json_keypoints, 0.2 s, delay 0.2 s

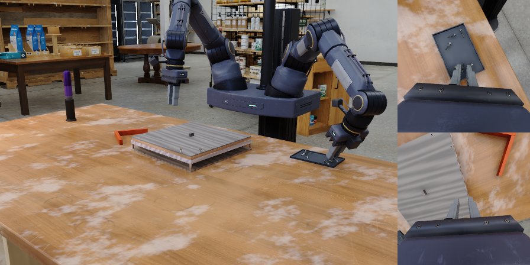R 544 -59 147, 9 -1 -100, -28 -96 -2, 21. L 411 509 30, -25 -48 -84, -88 47 0, 12. Base. Camera 1568 932 431, -74 -62 -27, -64 76 0
{"right": {"points": [532.4, -57.6, 266.3, 549.5, -38.8, 147.2, 537.9, -78.6, 146.5]}, "left": {"points": [441.0, 566.6, 131.0, 396.4, 517.0, 29.9, 425.1, 501.9, 29.9]}, "base": [0.0, 0.0, 0.000]}

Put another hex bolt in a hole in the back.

{"right": {"points": [532.4, -57.5, 266.4, 549.4, -38.7, 147.3, 537.9, -78.5, 146.5]}, "left": {"points": [441.0, 567.5, 125.9, 400.2, 515.5, 24.4, 429.9, 502.3, 24.5]}}
